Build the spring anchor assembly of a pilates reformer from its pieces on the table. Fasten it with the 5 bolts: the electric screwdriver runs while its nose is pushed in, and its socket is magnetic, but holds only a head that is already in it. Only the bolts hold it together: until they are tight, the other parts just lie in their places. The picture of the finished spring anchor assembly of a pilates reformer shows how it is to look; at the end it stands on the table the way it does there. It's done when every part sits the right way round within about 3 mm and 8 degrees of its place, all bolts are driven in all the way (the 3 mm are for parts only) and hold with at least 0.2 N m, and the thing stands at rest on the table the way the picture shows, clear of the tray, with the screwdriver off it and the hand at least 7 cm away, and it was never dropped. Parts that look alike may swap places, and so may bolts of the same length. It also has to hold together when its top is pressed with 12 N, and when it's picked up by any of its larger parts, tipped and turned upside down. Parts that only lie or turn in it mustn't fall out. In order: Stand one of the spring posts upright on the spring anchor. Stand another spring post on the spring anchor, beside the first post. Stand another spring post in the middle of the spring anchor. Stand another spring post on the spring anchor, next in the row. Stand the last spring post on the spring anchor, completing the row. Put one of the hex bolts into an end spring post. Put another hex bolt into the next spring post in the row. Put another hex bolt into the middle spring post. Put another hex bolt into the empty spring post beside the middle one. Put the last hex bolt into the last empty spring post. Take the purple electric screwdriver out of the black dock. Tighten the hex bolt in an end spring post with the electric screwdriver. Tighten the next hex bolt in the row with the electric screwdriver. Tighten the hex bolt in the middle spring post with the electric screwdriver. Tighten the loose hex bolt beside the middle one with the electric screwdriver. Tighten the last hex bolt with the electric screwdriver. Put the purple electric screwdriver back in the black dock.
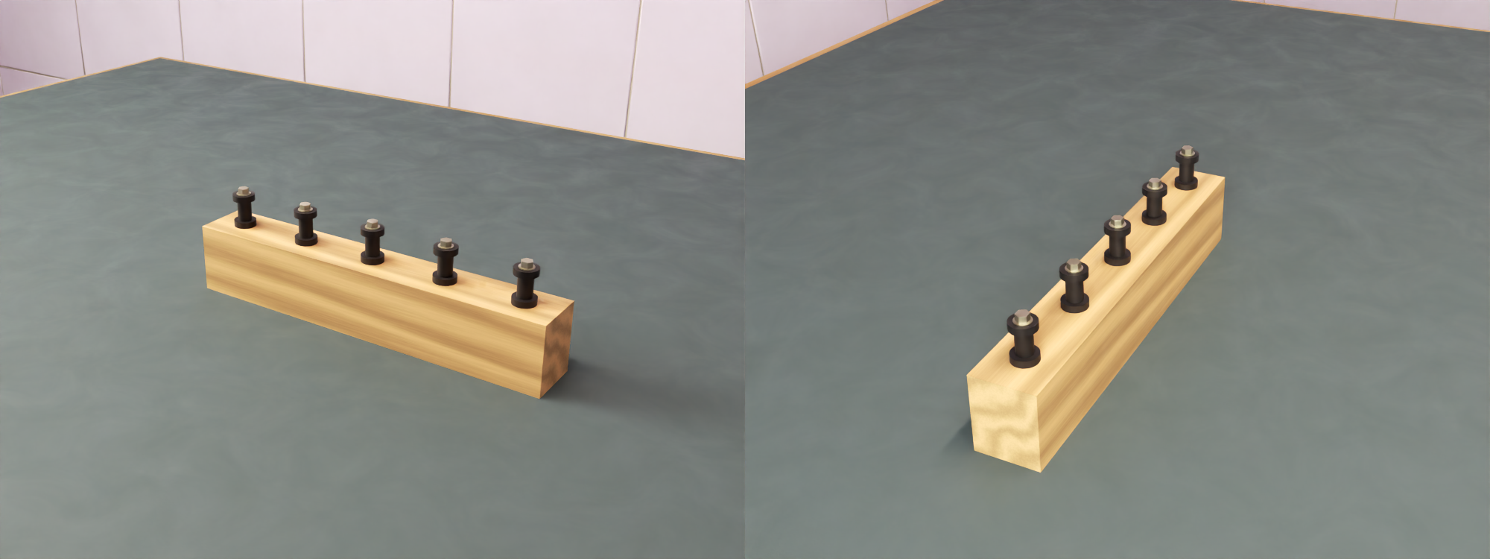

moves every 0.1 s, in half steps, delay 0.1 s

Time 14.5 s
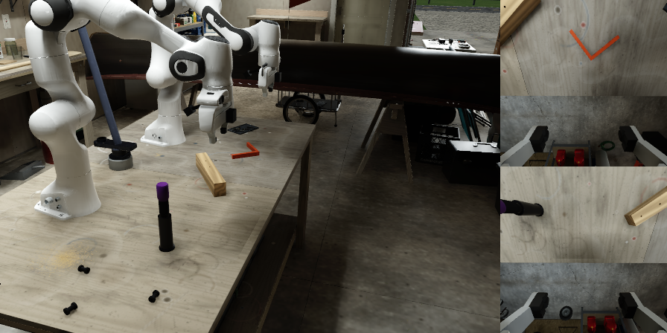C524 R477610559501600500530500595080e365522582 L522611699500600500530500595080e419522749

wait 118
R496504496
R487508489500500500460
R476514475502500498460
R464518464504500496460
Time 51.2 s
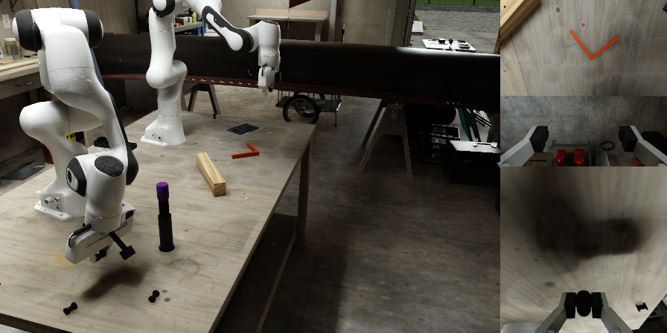C524 R402670490476597505449492414017e374531550 L522611699500600500530500595080e419522749

R574458495476524503500
R578454499476526503500
R576456501476526505500
R576456503476526505500
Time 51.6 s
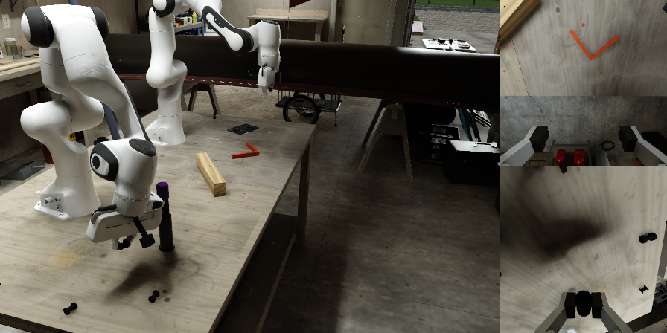C524 R418661489472596493433475430017e376530555 L522611699500600500530500595080e419522749

R577460507478528503500
R579462513478530503500
R576464523478530505500
R572466534478528505500
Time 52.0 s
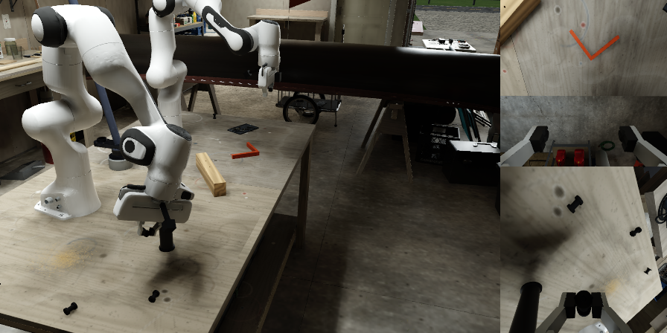C524 R435652491466593483421463452017e381530559 L522611699501600500530500595080e419522749

R569470548478528503500
R568476558478530503500
R564480566478530503500
R557486573480530503500
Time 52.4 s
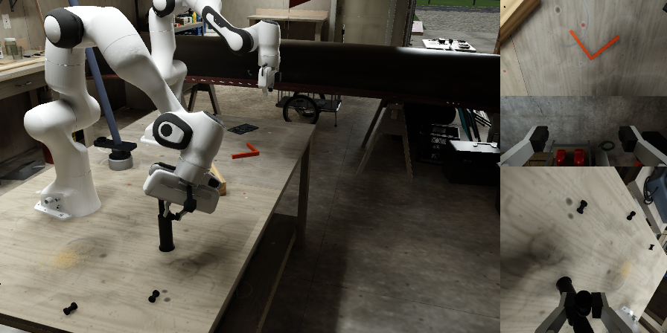C524 R450646502459588477414454478017e386531563 L522611699501600500530500595080e419522749

R551490579480528501500
R543496583478528501500
R535500584476528501500
R529504586476528501500
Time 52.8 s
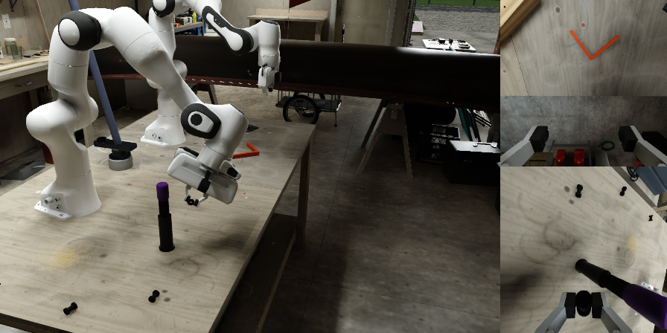C524 R460644520453584472412453506017e391532568 L522611699500600500530500595080e419522749

R523506587476528501500
R519506587476526501500
R516508589476526499500
R514510591474526502500
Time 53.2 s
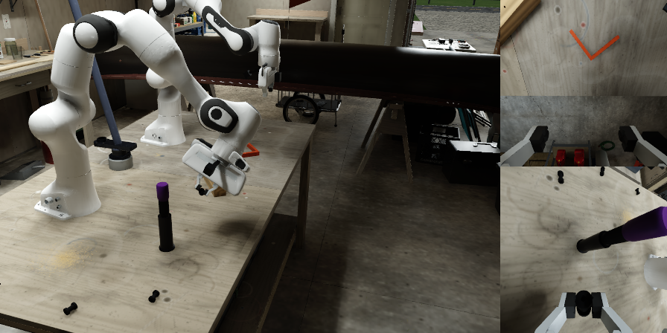C524 R465645539446578468417456534017e397534573 L522611699500600500530500595080e419522749

R512510591472524504500
R512510593472522504500
R510514592472522504500
R507516588470522506500
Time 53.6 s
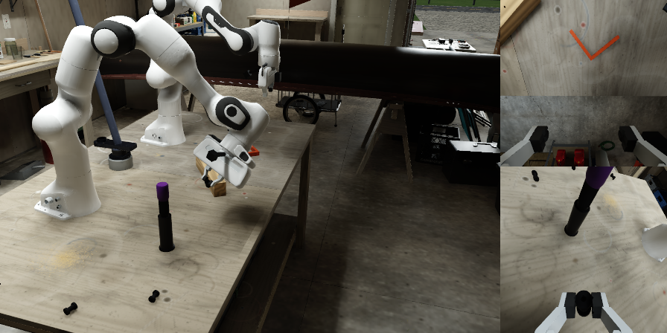C524 R468648559439570463426465557017e403538580 L522611699501600500530500595080e419522749

R509518584470520508500
R511518583470520508500
R509520580469518510500
R507520576469518512500
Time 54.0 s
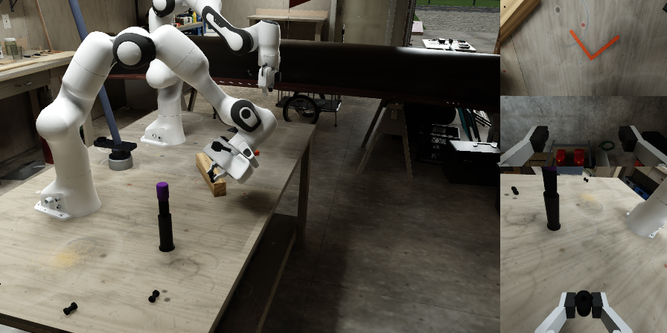C524 R470651578429558459438478575017e412547587 L522611699501600500530500595080e419522749

R505518574469516514500
R502516572471516514500
R503520576471514516500
R503522576473514516500
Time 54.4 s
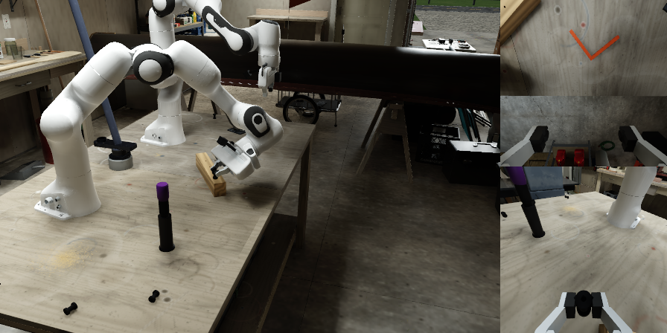C524 R471655594420541457450492586017e422561597 L522611699501600500530500595080e419522749

R503526574479510515500
R504526564485508511500
R505524550492504506500
R506520534498502504500
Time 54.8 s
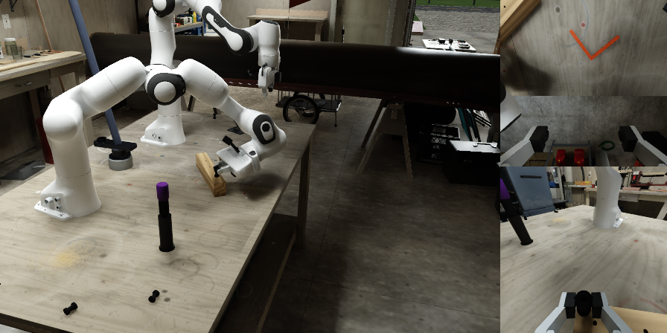C524 R471661610414528458456501590017e428579605 L522611699501600500530500595080e419522749

R503518516
R500518506
hold
R500504500
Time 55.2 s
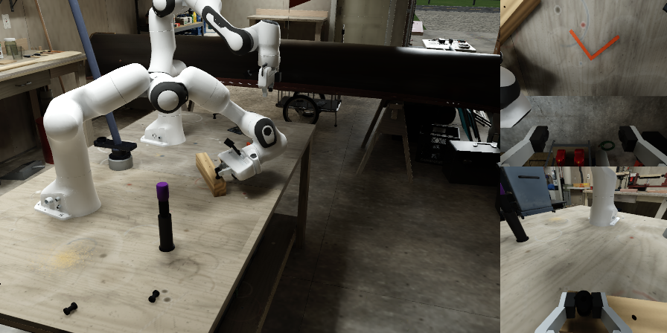C524 R472664613413527458457501590017e429587607 L522611699501600500530500595080e419522749

hold
hold
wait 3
R500500500498502500500
hold
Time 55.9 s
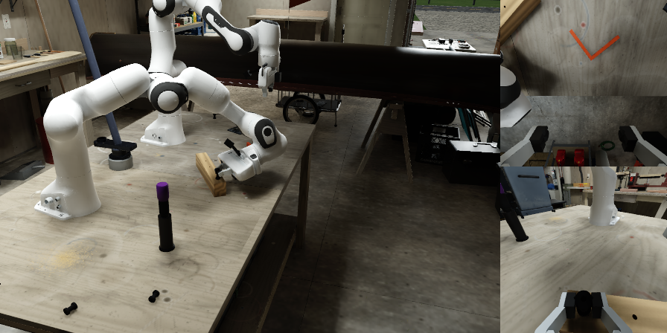C524 R472664613413527458457501590017e429587607 L522611699500600500530500595080e419522749

R500500500500500500500
hold
hold
hold
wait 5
